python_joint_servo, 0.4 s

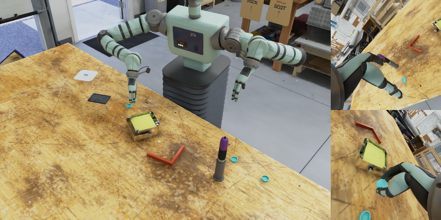R joints 63 59 -66 125 63 -79 81, 451 -115 104, -1 -3 -100, 89 45 -2, 25, tips 13 20 105, 20 56 105, 5 59 105. L joints -14 85 48 127 113 -97 60, 378 414 307, 0 0 -100, -100 0 0, 81, tips 13 10 103, 18 -89 104, 3 -89 105. Torso joints 223. Base. Camera 1424 748 1026, -65 -45 -61, -56 83 0
right.servo_j([1.093, 1.027, -1.148, 2.188, 1.106, -1.381, 1.411])
right.gripper.move(0.025)
right.move_thumb(0.013, 0.020, 0.105)
right.move_index(0.020, 0.056, 0.105)
right.move_middle(0.005, 0.059, 0.105)
left.servo_j([-0.249, 1.478, 0.833, 2.215, 1.972, -1.690, 1.043])
left.gripper.move(0.081)
left.move_thumb(0.013, 0.010, 0.103)
left.move_index(0.018, -0.089, 0.104)
left.move_middle(0.003, -0.089, 0.105)
torso.move(0.223)
base.move(0.000, 0.000, 0.000)

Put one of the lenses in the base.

right.servo_j([1.160, 0.824, -1.169, 2.063, 1.120, -1.704, 1.830])
right.gripper.move(0.010)
right.move_thumb(0.014, 0.031, 0.102)
right.move_index(0.019, 0.051, 0.104)
right.move_middle(0.005, 0.053, 0.104)
left.servo_j([-0.249, 1.477, 0.833, 2.215, 1.973, -1.689, 1.042])
